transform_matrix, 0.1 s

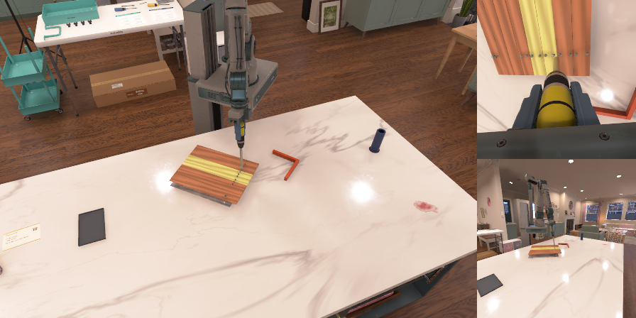R 218 -365 208, 13 -22 -97, 1 98 -22, 32. Base. Camera 631 -1258 1047, -30 64 -70, 91 42 -1
matrix: -0.992 0.008 0.126 0.218 -0.020 0.976 -0.215 -0.365 -0.125 -0.216 -0.968 0.208; gripper: 0.032
base: 0.000 0.000 0.000

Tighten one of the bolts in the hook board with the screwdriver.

matrix: -0.998 -0.013 0.054 0.231 -0.018 0.994 -0.105 -0.388 -0.052 -0.105 -0.993 0.219; gripper: 0.022
